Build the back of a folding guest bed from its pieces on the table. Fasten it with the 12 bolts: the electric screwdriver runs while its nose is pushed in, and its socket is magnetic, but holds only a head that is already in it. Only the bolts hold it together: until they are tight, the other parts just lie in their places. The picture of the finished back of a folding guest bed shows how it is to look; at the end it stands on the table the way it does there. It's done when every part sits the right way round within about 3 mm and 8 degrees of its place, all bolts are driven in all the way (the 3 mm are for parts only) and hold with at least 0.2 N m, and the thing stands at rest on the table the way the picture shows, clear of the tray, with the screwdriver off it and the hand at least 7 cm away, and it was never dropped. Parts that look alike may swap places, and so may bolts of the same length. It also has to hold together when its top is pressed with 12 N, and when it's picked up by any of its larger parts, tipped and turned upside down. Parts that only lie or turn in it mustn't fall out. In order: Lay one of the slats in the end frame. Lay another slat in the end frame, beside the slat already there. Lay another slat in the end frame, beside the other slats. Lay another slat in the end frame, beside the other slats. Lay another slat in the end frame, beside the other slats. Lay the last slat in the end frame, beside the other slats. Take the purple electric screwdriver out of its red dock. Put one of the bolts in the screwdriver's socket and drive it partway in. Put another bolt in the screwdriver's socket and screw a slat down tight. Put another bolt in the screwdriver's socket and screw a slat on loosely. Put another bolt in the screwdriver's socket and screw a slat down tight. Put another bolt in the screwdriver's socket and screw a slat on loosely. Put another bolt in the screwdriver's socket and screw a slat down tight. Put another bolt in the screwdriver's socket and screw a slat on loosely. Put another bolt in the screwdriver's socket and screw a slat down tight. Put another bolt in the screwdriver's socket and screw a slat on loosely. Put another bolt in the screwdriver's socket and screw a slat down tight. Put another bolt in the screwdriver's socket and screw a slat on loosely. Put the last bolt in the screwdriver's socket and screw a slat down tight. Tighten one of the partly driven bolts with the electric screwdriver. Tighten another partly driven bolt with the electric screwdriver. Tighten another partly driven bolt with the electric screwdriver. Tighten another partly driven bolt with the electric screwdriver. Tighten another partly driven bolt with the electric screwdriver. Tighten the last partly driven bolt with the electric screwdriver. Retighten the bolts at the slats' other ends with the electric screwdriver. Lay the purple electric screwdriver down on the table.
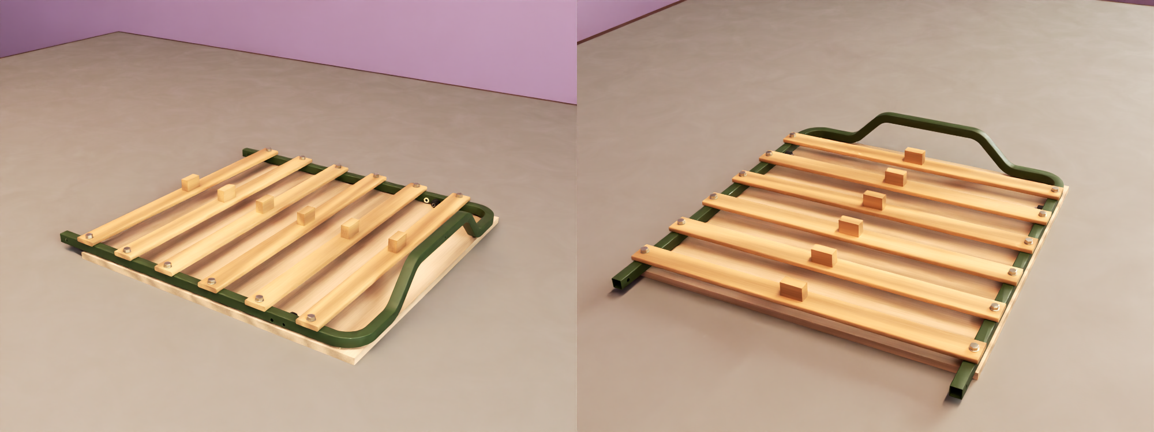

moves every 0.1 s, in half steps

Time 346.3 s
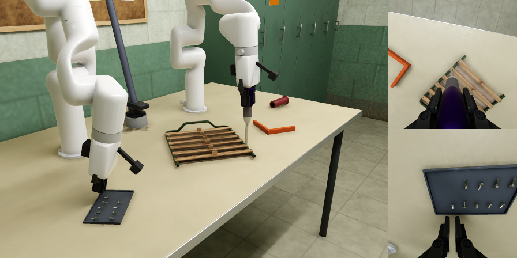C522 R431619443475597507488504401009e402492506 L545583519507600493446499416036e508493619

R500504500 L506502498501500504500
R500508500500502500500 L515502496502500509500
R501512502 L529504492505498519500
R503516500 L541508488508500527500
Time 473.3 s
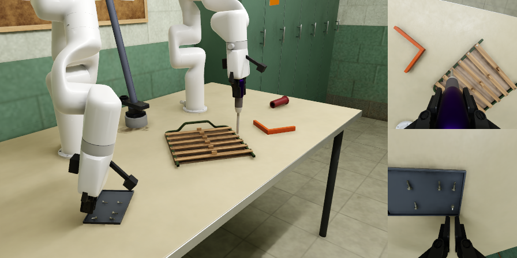C522 R430619420475597497499497400008e411497498 L541581542508599493446498416036e500488641

hold
hold
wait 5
L500500500
L500502500
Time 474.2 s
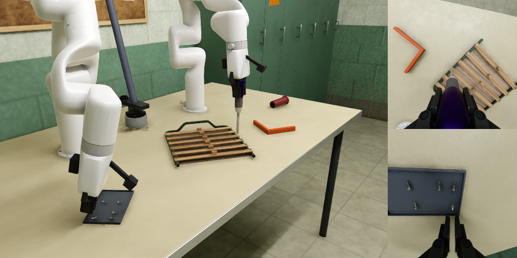C522 R430619420475597497499497400008e411497498 L541581542508599492446498416036e500488641

L497502500
L497502500
L499500498
L502500499
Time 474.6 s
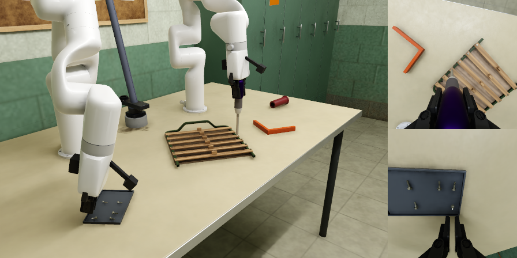C522 R430619420475597497499497400008e411497498 L540582542508599493445498416036e500488641

hold
L501500502
L500500503
L497500502
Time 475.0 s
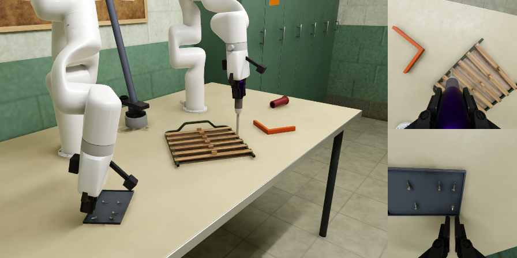C522 R430619420475597497499497400008e411497498 L540582542508599492446498416036e500488641

hold
L496500498
hold
L498500497
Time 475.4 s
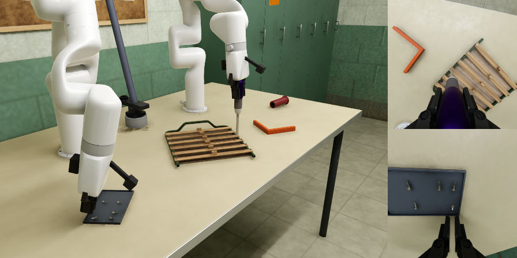C522 R430619420475597497499497400008e411497498 L540582542509599493445499416036e500488641

L500500497
L502500499
L501500502
hold
